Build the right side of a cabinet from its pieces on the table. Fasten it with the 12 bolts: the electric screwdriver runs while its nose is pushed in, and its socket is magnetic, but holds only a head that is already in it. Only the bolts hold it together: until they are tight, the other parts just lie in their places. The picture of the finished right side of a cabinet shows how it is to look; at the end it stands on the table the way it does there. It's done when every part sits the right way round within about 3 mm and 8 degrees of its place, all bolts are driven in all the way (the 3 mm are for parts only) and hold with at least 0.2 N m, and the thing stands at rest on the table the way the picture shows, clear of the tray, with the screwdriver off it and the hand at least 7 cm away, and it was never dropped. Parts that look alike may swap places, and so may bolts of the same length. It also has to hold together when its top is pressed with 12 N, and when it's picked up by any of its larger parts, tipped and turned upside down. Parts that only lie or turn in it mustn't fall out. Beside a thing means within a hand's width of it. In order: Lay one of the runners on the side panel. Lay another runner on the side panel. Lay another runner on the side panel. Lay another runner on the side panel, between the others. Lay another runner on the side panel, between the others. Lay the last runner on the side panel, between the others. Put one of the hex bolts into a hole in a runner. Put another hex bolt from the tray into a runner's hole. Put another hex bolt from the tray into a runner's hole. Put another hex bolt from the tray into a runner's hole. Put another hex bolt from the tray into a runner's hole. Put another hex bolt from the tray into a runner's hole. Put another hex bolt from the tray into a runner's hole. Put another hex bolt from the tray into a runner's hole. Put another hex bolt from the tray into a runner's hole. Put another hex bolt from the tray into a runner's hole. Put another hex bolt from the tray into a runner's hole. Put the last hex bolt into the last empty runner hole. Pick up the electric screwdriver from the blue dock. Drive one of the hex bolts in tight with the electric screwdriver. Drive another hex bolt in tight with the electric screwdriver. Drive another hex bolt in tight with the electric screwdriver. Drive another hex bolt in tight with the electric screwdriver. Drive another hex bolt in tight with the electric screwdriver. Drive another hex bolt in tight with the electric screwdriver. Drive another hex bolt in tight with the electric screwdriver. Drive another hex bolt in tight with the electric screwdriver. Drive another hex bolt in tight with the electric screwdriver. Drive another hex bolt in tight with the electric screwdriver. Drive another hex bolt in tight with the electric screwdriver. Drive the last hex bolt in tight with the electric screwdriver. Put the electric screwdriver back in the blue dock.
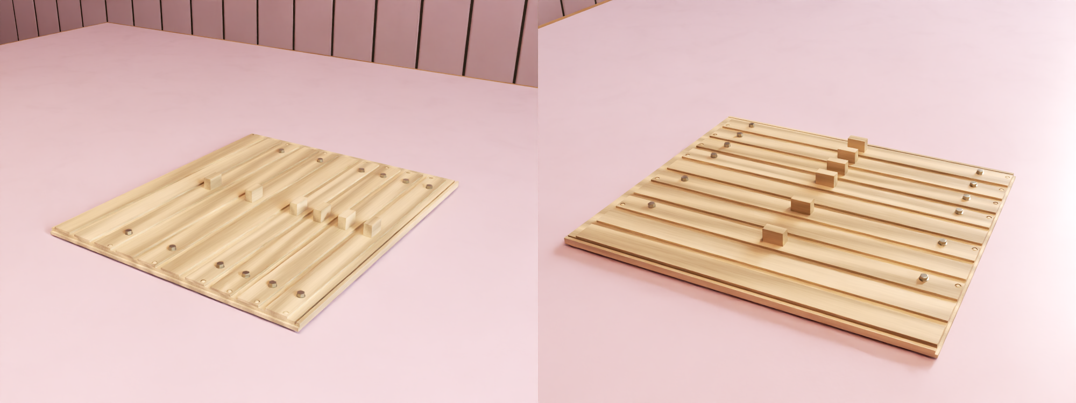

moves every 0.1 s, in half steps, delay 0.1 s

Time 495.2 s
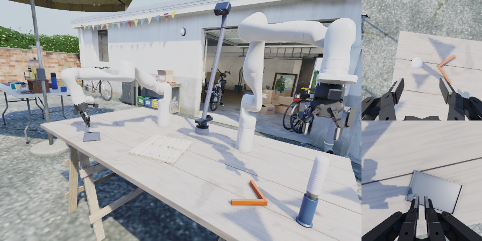C516 R359600537519597517562502421010e421513530 L610544383484594470413501550071e574456467

R478512500498508500500
R493510497498502500500
R496504499
hold
hold
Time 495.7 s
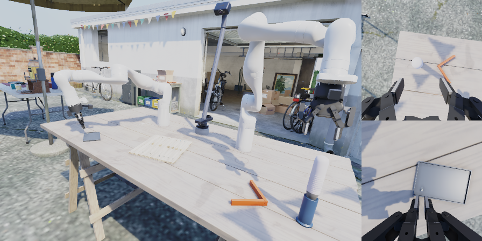C516 R353602537522596515554501416010e412517534 L610544383484594470413501550071e574456467

hold
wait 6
R504506503
R509512506
R517522509500498500500
R520528512e522512480
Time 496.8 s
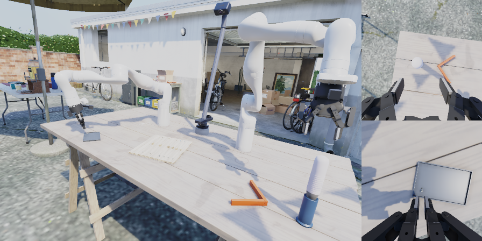C516 R354603538522597515555501416010e414517533 L610544383484594470413501550071e574456467

R518530512500498500500
R513528509
R507522505
R504516503
R502508500
